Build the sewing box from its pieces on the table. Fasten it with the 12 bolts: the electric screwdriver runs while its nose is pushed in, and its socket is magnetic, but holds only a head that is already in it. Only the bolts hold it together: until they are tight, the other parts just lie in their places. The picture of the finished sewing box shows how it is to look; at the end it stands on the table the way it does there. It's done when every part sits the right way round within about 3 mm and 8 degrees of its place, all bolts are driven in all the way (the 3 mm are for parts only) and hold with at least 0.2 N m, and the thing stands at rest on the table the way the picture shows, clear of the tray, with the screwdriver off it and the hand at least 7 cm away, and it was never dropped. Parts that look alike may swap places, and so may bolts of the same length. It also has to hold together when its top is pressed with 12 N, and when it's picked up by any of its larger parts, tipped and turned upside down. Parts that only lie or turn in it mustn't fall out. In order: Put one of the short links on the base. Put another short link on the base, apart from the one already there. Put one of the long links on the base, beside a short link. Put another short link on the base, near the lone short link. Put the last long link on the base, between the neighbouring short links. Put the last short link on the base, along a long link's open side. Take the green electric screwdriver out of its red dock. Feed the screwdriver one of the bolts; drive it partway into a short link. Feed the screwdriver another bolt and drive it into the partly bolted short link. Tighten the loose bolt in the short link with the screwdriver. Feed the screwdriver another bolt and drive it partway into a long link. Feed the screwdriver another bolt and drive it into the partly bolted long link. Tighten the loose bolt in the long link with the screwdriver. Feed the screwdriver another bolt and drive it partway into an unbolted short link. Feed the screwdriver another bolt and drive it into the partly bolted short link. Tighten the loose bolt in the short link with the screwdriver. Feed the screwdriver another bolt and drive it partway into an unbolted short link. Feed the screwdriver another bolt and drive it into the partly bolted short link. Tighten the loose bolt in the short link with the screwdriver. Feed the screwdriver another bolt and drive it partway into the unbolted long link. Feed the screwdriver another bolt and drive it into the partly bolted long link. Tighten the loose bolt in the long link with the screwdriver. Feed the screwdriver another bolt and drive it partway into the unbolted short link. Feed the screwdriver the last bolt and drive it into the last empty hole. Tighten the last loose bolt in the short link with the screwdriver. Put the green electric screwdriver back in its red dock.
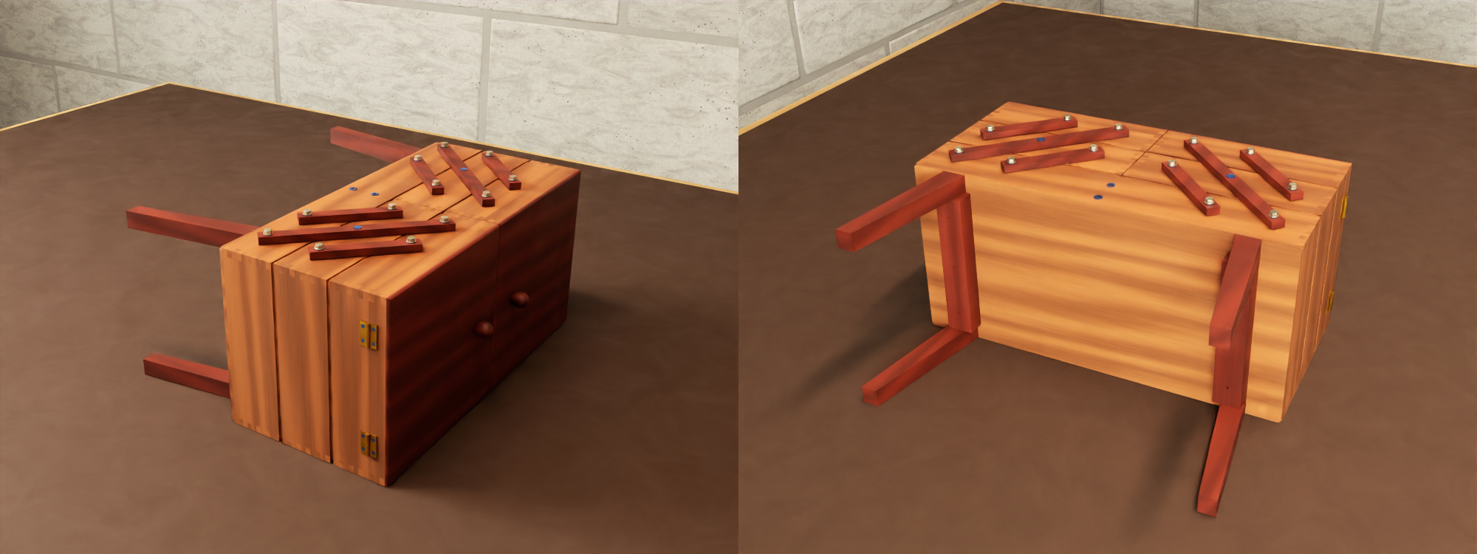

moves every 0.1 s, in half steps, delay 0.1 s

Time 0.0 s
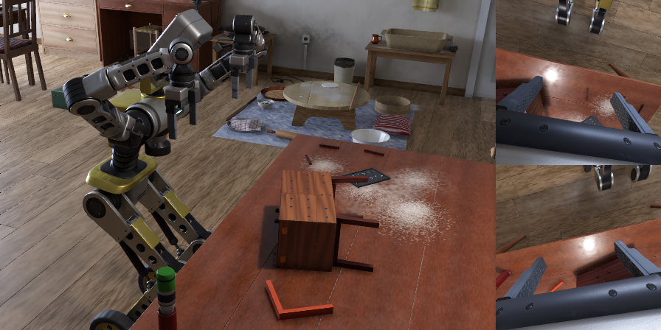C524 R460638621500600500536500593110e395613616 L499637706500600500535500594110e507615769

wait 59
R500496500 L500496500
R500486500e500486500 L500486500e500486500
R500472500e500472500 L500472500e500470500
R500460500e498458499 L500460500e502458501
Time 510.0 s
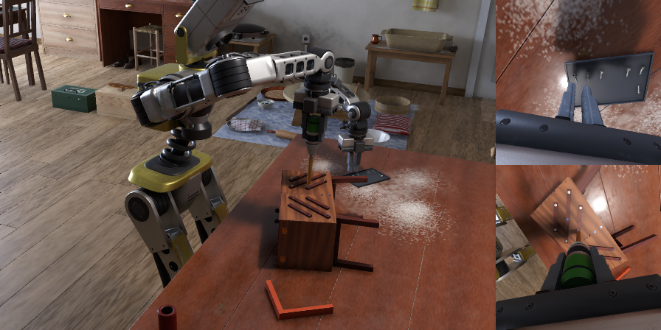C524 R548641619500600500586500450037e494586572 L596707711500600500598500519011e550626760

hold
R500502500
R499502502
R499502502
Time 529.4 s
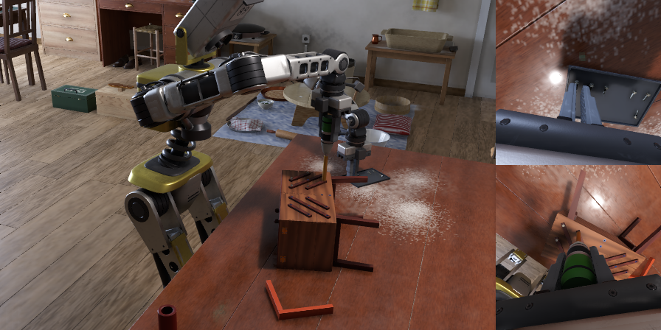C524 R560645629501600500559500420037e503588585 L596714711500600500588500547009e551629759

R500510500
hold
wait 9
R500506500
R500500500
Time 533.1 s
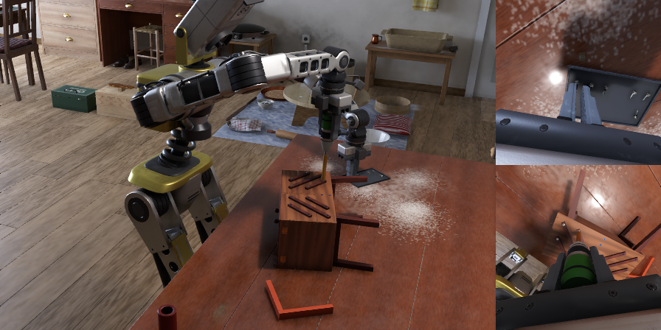C524 R560643629500600500559500419037e503587586 L596714711500600500588500547009e551629759

R503508499
R500512500
R500514500
R502516501
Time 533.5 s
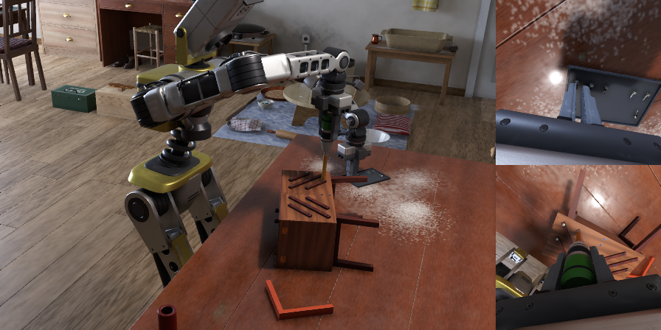C524 R560644630500600500559500419037e503588586 L596714711500600500588500547009e551629759

hold
hold
hold
hold
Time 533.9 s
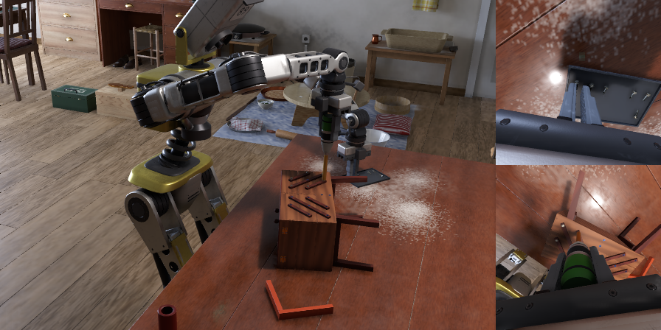C524 R560644630500600500559500419037e503588586 L596714711500600500588500547009e551629759

hold
hold
hold
hold
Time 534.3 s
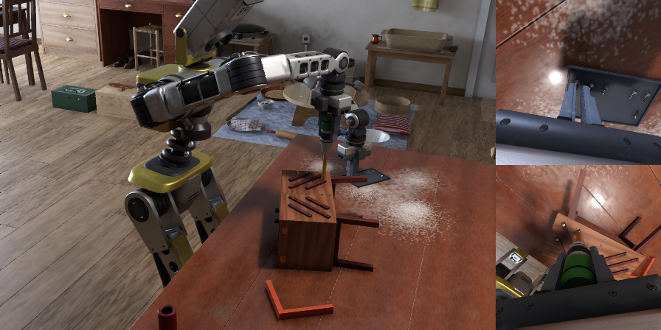C524 R560644630500600501559500419037e503588585 L596714711500600500588500547009e551629759

hold
R499506502
R500502496500498500500
R498502496498490503500
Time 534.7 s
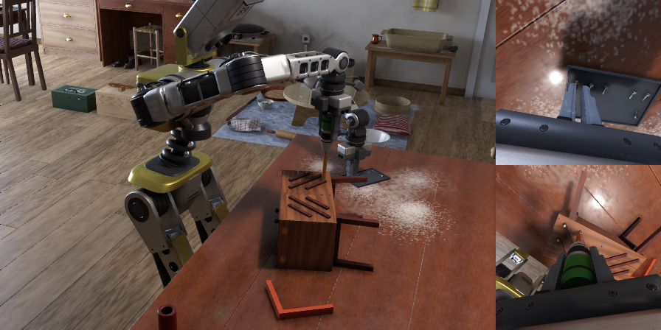C524 R560644630501600501559500419037e503588585 L596714711500600500588500547009e551629759

R500504500501484503500
R502502501499488502500
R503502499
R500500500
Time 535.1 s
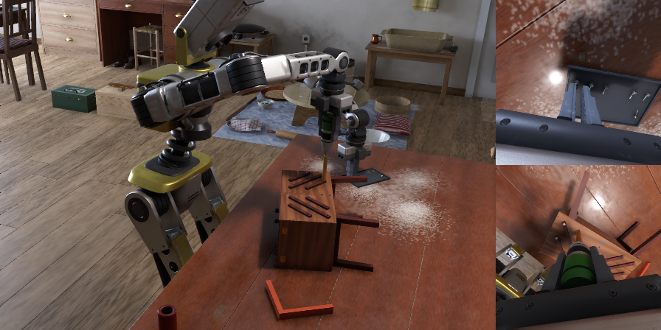C524 R560644629500600500565500424037e503588586 L596714711500600500588500547009e551629759

hold
R500502500
hold
hold
R501500498
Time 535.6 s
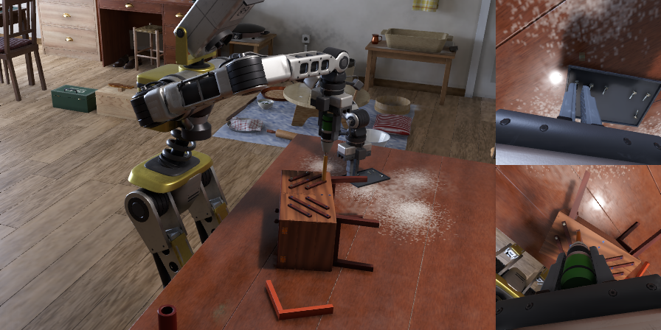C524 R560644629500600500565500424037e503588585 L596714711500600500588500547009e551629759

R501490498
R501482498
R500482500
hold
hold
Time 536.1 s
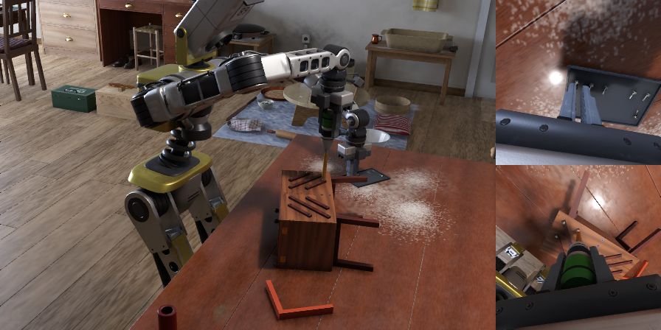C524 R560641629500600500565500424037e503587586 L596714711500600500588500547009e551629759

hold
hold
R502498501
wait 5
R502500501500504500500
R502504501500512500500e499494502
R502506501500514500500
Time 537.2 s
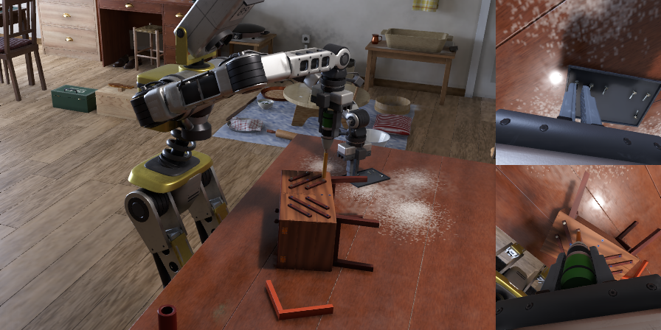C524 R560642629500600500563500423037e503587586 L596714711500600500588500547009e551629759

R500506500500510500500
R500506500
R500506500
hold
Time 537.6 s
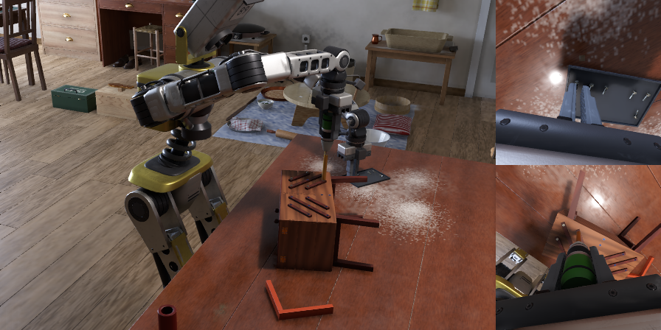C524 R560643629500600500558500419037e503587586 L596714711500600500588500547009e551629759

R500506500
R502508501
R502512501
R500514500
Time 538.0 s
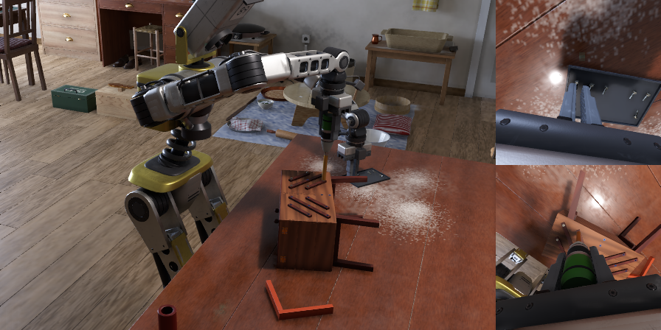C524 R560644629500600500558500419037e503587586 L596714711500600500588500547009e551629759

R500516500
R501516498
R501516498
R500510500
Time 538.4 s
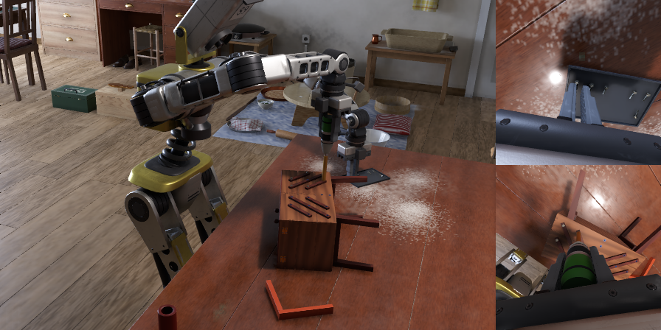C524 R560645629500600500559500419037e503588585 L596714711500600500588500547009e551629759

hold
hold
hold
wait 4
R500504500
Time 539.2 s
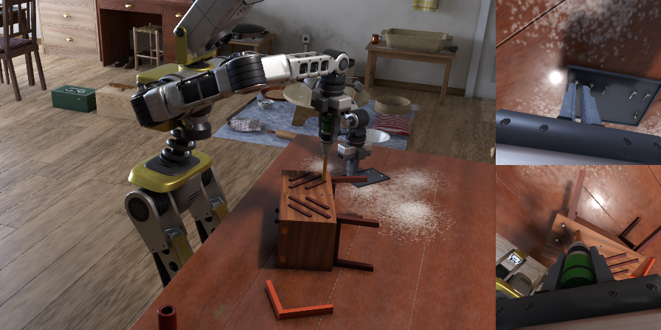C524 R560645629500600500558500419037e503588585 L596714711500600500588500547009e551629759

R500500500499498502500
R500500500499488502500
R500502500499480502500
R502502501
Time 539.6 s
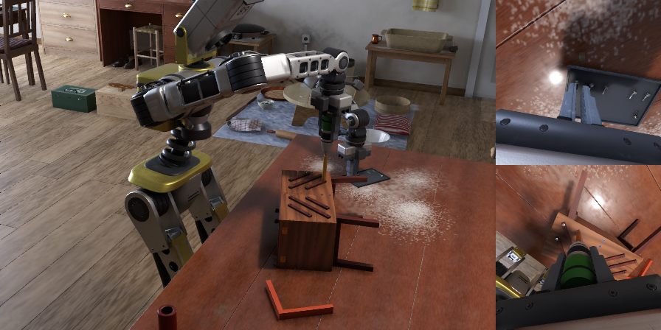C524 R560644629500600500564500424037e503588585 L596714711500600500588500547009e551629759

R503502499501494503500
R500502500
R497500501
hold
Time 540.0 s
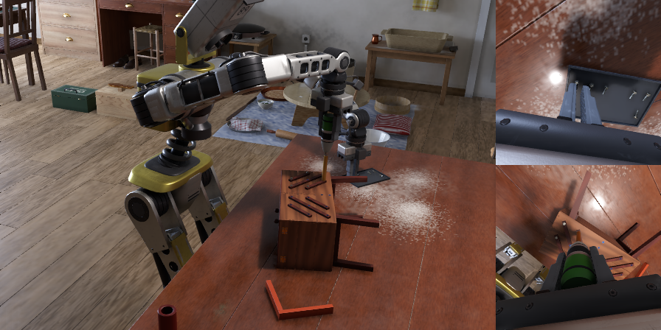C524 R560644629500600500566500425037e503588585 L596714711500600500588500547009e551629759

R499502502
R499500502
hold
R500498500
R500496500
hold
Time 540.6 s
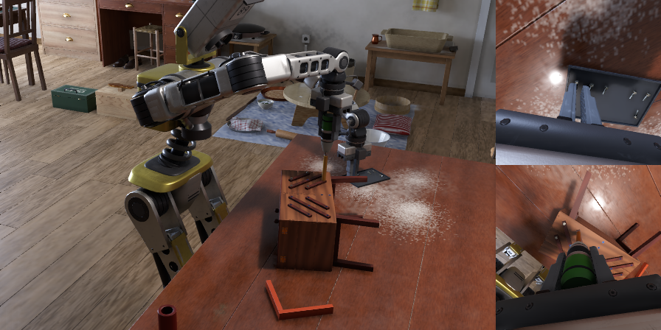C524 R560644629500600500566500425037e503588585 L596714711500600500588500547009e551629759

hold
hold
R502494501
R502494501
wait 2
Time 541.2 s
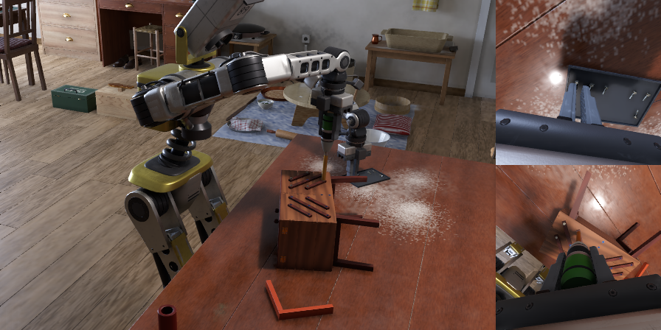C524 R560643630499600500566501425037e503588586 L596714711500600500588500547009e551629759

R502498501
R500496500
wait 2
R501498498
hold
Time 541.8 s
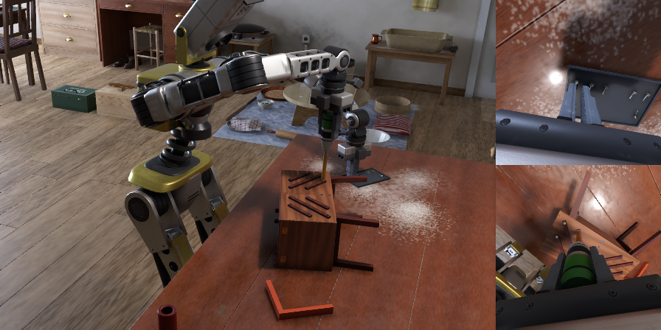C524 R560643630499600500566501425037e503588586 L596714711500600500588500547009e551629759

hold
R502496501
hold
hold
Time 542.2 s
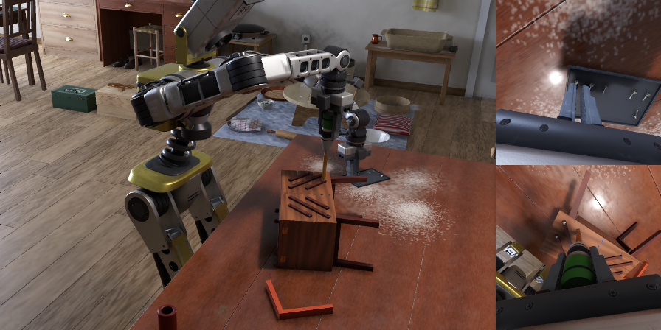C524 R560642629499600500566501425037e503588586 L596714711500600500588500547009e551629759

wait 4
R502498501
hold
hold
R499498502
hold
R500496500
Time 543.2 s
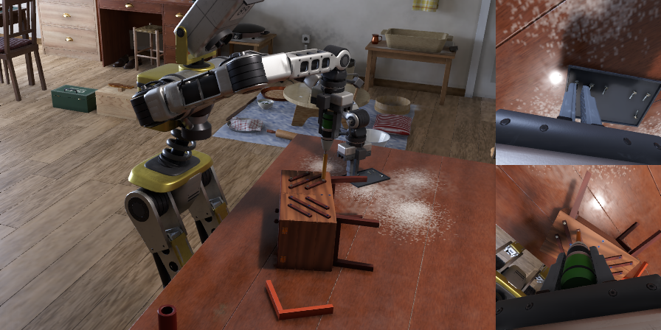C524 R560642630499600500566501425037e503587586 L596714711500600500588500547009e551629759

R503496499
R502496501
hold
hold
R500498500
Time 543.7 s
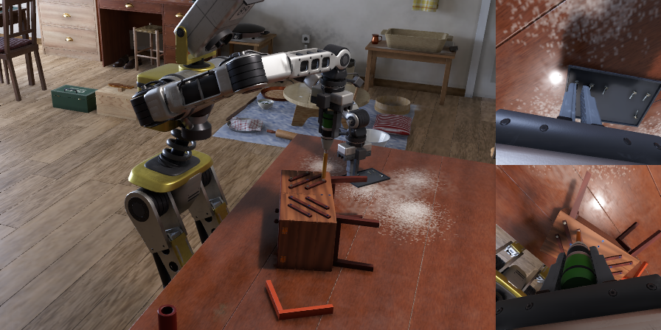C524 R560642630499600500566501425037e503587586 L596714711500600500588500547009e551629759

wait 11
R502500501500504500500
R500502500500514500500
R500504500500518500500
R500506500498512499500
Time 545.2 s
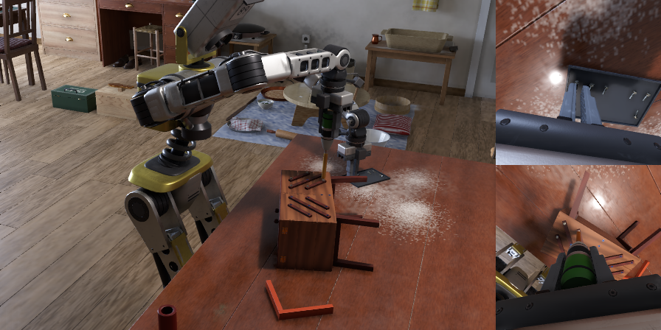C524 R560642629499600500561501421037e503587586 L596714711500600500588500547009e551629759

R500506500
R500504500
R500504500
R501506498
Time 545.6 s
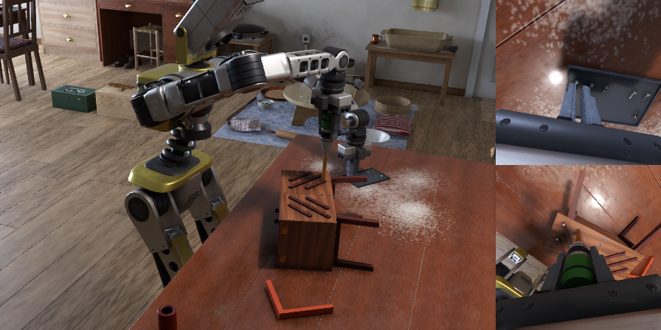C524 R560643629500600500559500419037e503587586 L596714711500600500588500547009e551629759

R501508498
R501512498
R500514500
R503516499
hold
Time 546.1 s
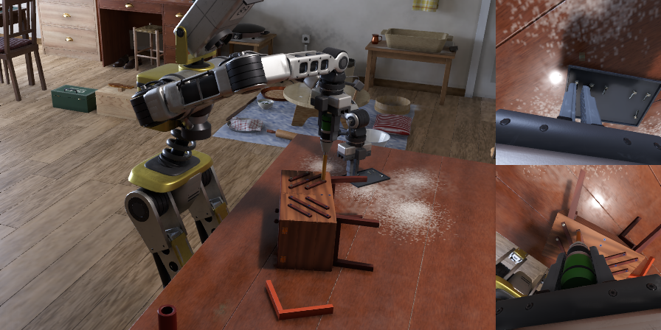C524 R560644630500600501559500419037e503588585 L596714711500600500588500547009e551629759

R502514497
hold
hold
hold
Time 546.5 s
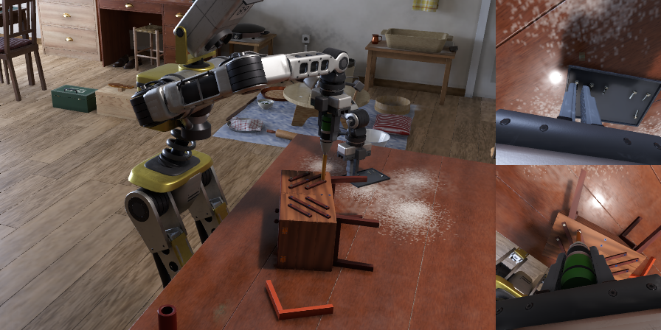C524 R560644630501600501559500419037e503588585 L596714711500600500588500547009e551629759

R496514500500500504500
hold
hold
R498514499
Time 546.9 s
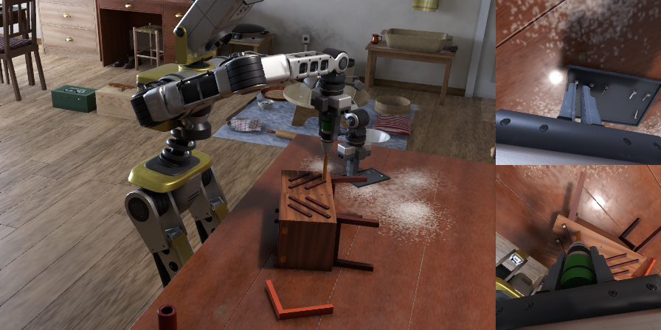C524 R560644629501600500558499419036e503587585 L596714711500600500588500547009e551629759

R503512499
R500506496
R496502500498494503500
R501502503501484503500
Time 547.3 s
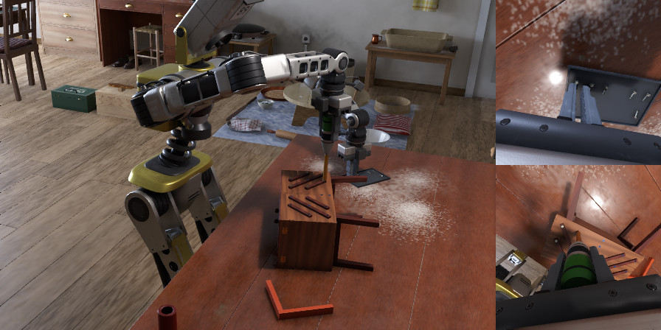C524 R560644629500600500559500419037e503588585 L596714711500600500588500547009e551629759

R504504498499478502500
R504504498
R501504498
R500504500498498499500
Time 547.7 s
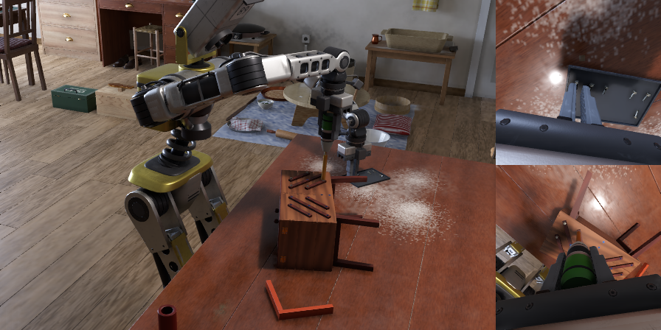C524 R560643630499600501567501426037e503588585 L596714711500600500588500547009e551629759

hold
hold
R503504499
R502504497
hold
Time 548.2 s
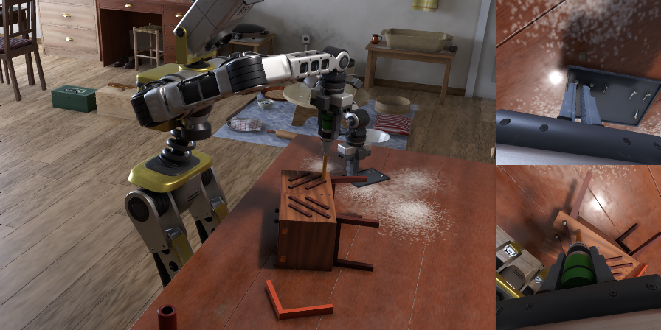C524 R560643629500600500568500426037e503588585 L596714711500600500588500547009e551629759

R501502498
hold
hold
R503500499
hold
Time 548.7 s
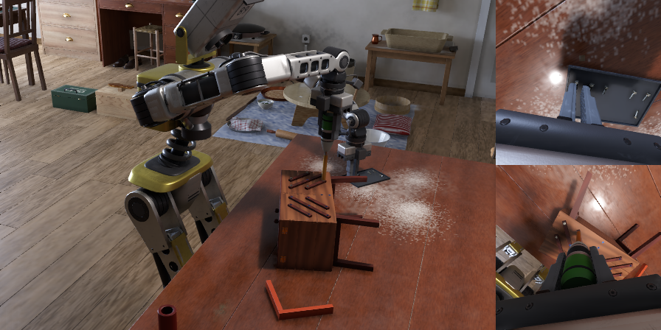C524 R560643629500600501568501426037e503588585 L596714711500600500588500547009e551629759

hold
hold
R500498500
hold
R502496501
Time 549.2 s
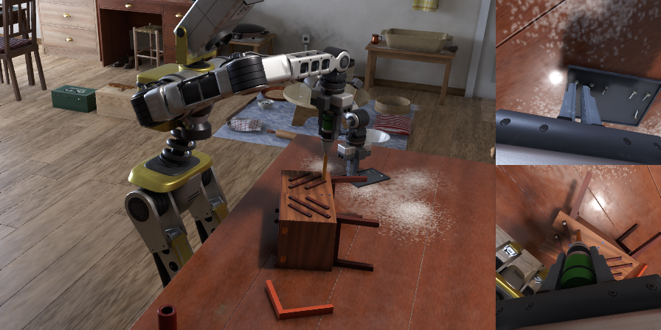C524 R560643629500600500568500426037e503588585 L596714711500600500588500547009e551629759

hold
R500498500
R500498500
hold
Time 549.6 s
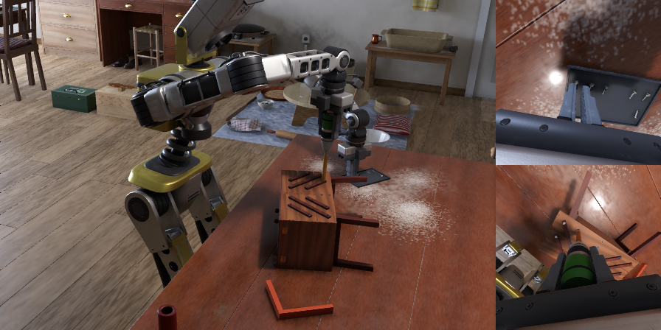C524 R560643629500600500568500426037e503588585 L596714711500600500588500547009e551629759

hold
R500496500
hold
hold
hold
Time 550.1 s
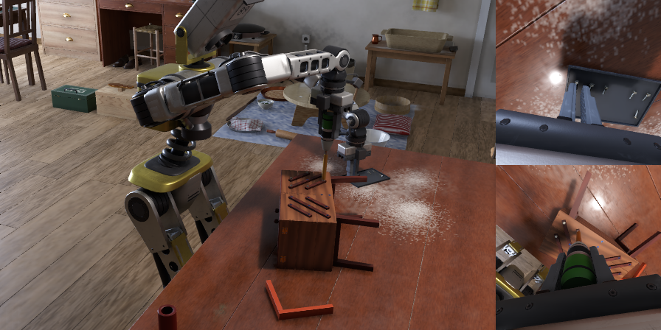C524 R560643629500600500568500426037e503588585 L596714711500600500588500547009e551629759

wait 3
R500498500
R499496502
R501496503
hold
R502498501
hold
R502496501
hold
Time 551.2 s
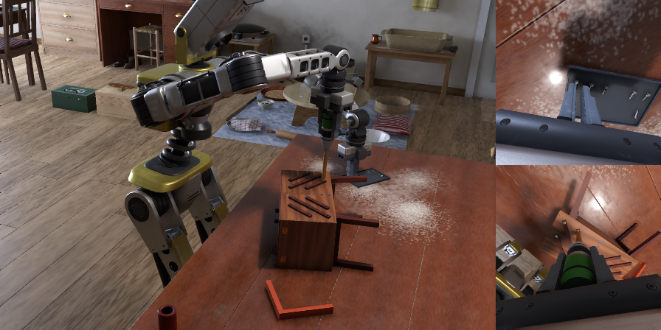C524 R560642629500600500568500426037e503588586 L596714711500600500588500547009e551629759

hold
R500498500
hold
hold
R502498501
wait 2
R500498500
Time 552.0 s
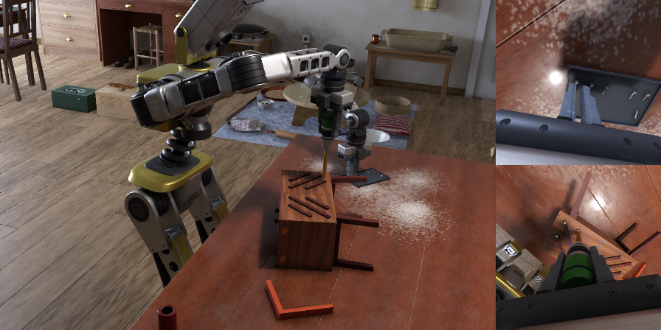C524 R560642629500600500568500426037e503587586 L596714711500600500588500547009e551629759

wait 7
R502500501500504500500
R502504501500514500500
R499506502500522500500
R499506502500516500500
